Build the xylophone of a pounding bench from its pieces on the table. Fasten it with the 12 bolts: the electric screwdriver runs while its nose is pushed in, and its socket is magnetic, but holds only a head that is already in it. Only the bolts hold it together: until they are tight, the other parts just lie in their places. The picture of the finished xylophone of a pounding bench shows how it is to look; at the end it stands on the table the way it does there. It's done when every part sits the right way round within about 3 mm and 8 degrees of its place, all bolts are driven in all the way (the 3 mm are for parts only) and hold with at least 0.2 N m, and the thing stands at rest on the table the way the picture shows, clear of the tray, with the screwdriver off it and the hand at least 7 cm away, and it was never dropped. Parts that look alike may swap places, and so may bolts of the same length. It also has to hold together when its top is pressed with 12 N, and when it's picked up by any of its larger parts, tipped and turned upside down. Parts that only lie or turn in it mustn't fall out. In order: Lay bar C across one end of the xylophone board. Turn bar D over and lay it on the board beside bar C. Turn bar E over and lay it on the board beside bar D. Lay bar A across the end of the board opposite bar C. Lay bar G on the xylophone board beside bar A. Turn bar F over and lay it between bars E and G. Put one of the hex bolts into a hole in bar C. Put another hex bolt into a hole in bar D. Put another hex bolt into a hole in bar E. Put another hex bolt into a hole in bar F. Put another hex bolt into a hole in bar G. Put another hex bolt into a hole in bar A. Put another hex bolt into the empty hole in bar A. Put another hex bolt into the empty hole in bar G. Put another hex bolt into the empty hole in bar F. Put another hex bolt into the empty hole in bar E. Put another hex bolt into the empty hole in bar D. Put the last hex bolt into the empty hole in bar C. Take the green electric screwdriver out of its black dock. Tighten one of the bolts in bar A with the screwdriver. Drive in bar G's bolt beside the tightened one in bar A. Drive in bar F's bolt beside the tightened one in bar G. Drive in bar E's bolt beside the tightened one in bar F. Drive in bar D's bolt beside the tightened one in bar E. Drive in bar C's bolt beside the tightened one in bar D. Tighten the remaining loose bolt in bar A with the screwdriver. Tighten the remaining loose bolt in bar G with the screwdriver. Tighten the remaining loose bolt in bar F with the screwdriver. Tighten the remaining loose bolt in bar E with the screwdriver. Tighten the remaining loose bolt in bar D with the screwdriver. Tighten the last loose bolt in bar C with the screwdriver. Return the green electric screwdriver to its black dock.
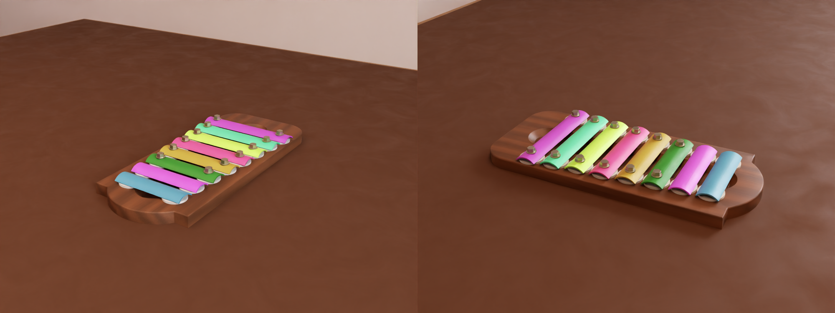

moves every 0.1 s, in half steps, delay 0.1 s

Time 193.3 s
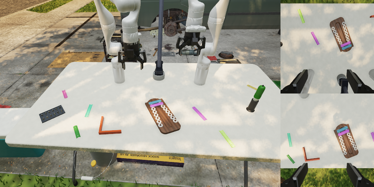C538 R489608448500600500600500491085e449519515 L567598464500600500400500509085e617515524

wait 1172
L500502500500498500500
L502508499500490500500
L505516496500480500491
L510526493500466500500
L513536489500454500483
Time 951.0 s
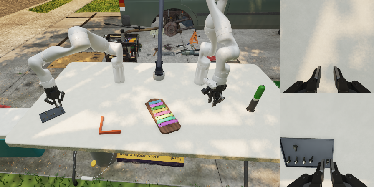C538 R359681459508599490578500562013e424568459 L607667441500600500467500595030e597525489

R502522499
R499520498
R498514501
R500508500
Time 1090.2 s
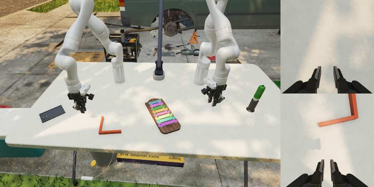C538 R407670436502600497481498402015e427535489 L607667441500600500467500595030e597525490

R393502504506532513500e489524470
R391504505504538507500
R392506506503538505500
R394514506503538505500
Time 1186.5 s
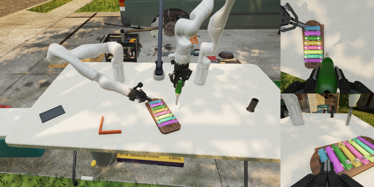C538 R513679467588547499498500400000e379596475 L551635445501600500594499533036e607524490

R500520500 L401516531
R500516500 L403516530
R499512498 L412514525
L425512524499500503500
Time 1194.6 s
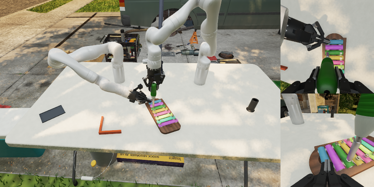C538 R513682467589546499499500400000e377602475 L518646453500600500594500533036e585533481

L500502500
L500502500
hold
L500502500
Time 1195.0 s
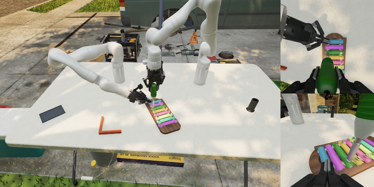C538 R513682467589546499499500400000e377602475 L519646452500600500594500533036e584534480

L500504500
L500506500
hold
L499508503
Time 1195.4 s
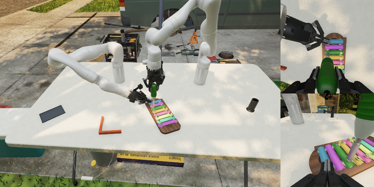C538 R513682467589546499499500400000e377602475 L519647452500600500594500533036e584534480

hold
L499508503
L500508500
L500510500
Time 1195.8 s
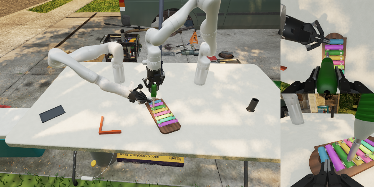C538 R513682467589546499499500400000e377602475 L518647452500600499594500533036e584534481

L499510503
hold
hold
hold
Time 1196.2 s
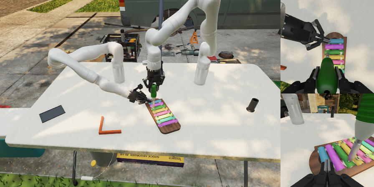C538 R513682467589546499499500400000e377602475 L518647452501600499594500533036e584534481

hold
hold
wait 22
L499500503
L500492504e509502491
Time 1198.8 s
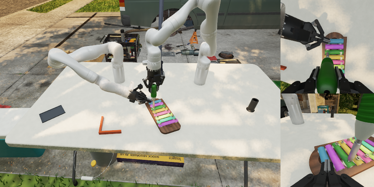C538 R513682467589546499499500400000e377602475 L518647452501600499594500533036e584534481

L497490508
L497488508
L495488509
L495490512
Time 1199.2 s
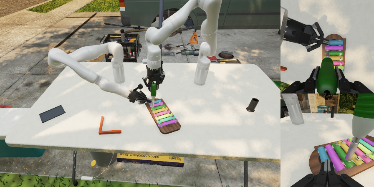C538 R513682467589546499499500400000e377602475 L518645454500600500594500533036e585534480

hold
L499496503
hold
hold
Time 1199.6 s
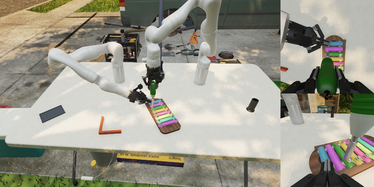C538 R513682467589546499499500400000e377602475 L518645455500600500594500533036e585533481

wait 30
L502500495
L505500487
L504502485
L502504490
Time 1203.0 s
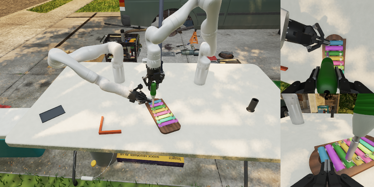C538 R513682467589546499499500400000e377602475 L518645453500600500594500533036e585533481

hold
L502504499
hold
L500502500
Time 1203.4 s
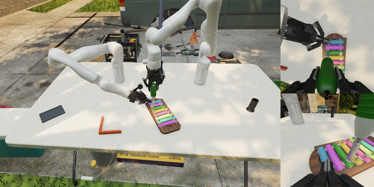C538 R513682467589546499499500400000e377602475 L518646453500600500594500533036e585534480

hold
L500502500
L500502500
L500504500
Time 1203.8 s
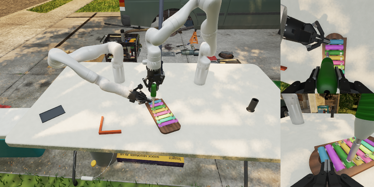C538 R513682467589546499499500400000e377602475 L518647452500600500594500533036e584534480

hold
L502506499
L502508499
hold
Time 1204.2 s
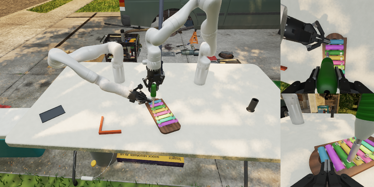C538 R513682467589546499499500400000e377602475 L518647452500600500594500533036e584534480

L503508501
hold
L503508501
L500508500
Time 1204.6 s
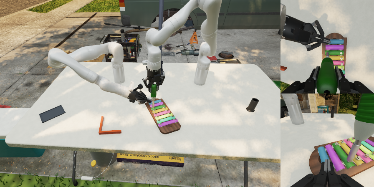C538 R513682467589546499499500400000e377602475 L518648452500600499594500533036e584534480

hold
hold
hold
L501504502501500502500
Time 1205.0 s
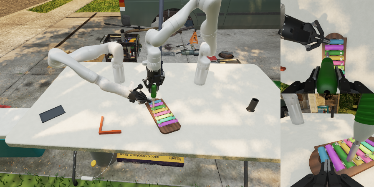C538 R513682467589546499499500400000e377602475 L518648452500600500594500533036e584535479

hold
hold
L498504501
hold
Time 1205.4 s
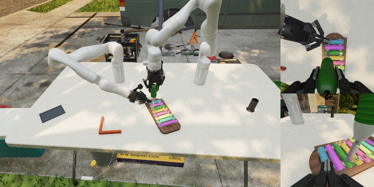C538 R513682467589546499499500400000e377602475 L519648452500600500594500533036e584534479

hold
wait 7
L501506502
L501508502
L501510502
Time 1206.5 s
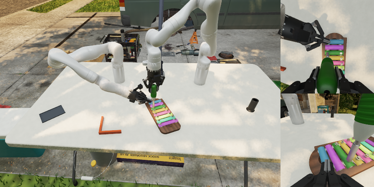C538 R513682467589546499499500400000e377602475 L518648452500600500594500533036e584534479

L500510500
L500512500
L498512501
hold
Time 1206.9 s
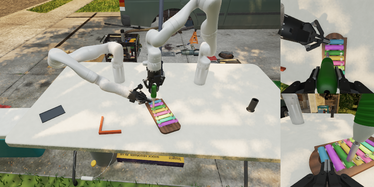C538 R513682467589546499499500400000e377602475 L519648452500600500594500533036e584535479

L501512502
L501512502
L500512500
hold
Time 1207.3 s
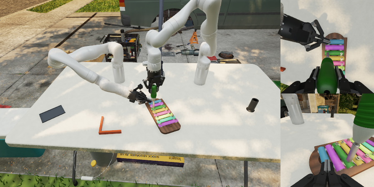C538 R513682467589546499499500400000e377602475 L519649452500600500594500533036e584535479

L500512500
L501512502
hold
L501512502
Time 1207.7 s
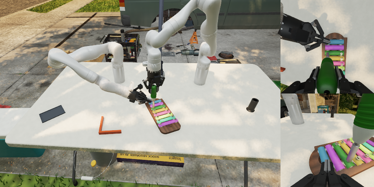C538 R513682467589546499499500400000e377602475 L518649452500600500594500533036e584535479

hold
L498512501
L498512501
hold
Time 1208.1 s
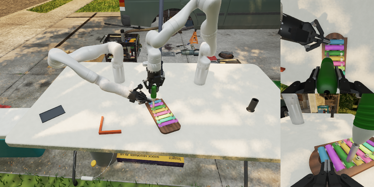C538 R513682467589546499499500400000e377602475 L518649452500600500594500533036e584535479

L501512502
hold
hold
hold
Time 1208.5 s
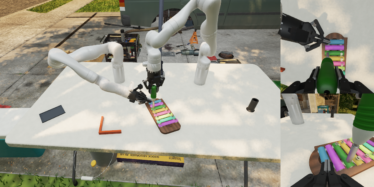C538 R513682467589546499499500400000e377602475 L518650452500600500594500533036e584535479

hold
hold
hold
hold
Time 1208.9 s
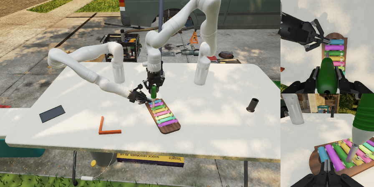C538 R513682467589546499499500400000e377602475 L519650452500600500594500534036e584535479

hold
hold
hold
hold
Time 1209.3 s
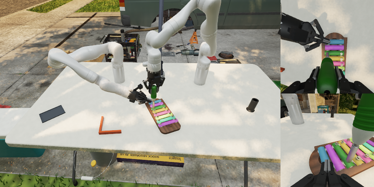C538 R513682467589546499499500400000e377602475 L519650452500600500594500533036e584535479

hold
hold
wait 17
L498504501
L498494501
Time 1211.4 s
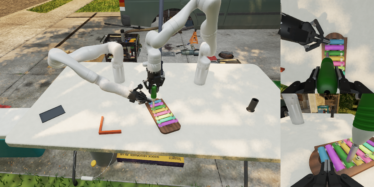C538 R513682467589546499499500400000e377602475 L519650452500600500594500533036e584535479

L498486501
L499482503
L498476496
L501476488
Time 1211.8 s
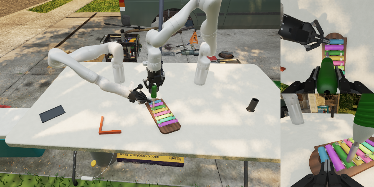C538 R513682467589546499499500400000e377602475 L519648452500600500594500533036e584534479

L506488479
L505496478
L500496482
hold
